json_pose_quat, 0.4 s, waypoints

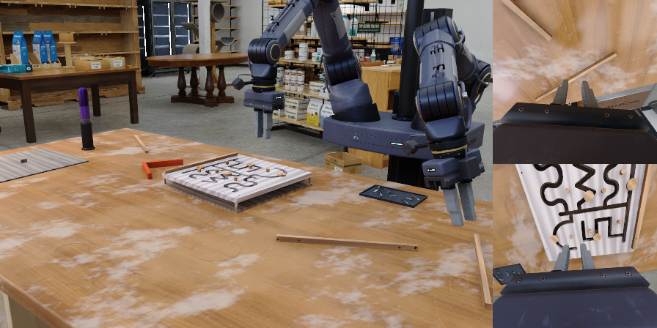R 537 -182 147, 0 0 -100, -14 -99 0, 21. L 657 390 85, 0 30 -95, -93 35 11, 26. Base. Camera 1576 612 431, -74 -61 -27, -63 77 0
{"right": {"position": [0.537, -0.182, 0.147], "rotation": [0.001, 0.998, -0.070, 0.002], "gripper": 0.021}, "left": {"position": [0.657, 0.390, 0.085], "rotation": [0.084, -0.557, 0.817, 0.127], "gripper": 0.026}, "base": [0.000, 0.000, 0.000]}

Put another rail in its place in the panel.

{"left": {"position": [0.641, 0.404, 0.068], "rotation": [0.029, -0.385, 0.920, 0.073]}}
